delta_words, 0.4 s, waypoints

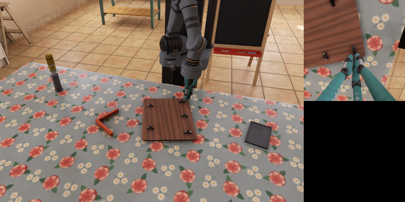R 172 719 982, -7 100 -1, -50 -3 86, 10. Base. Camera 766, -1 60 80, 100 1 0

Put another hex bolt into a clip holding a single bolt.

R right 1 away 1 tipaway 0 close 2 B500501500
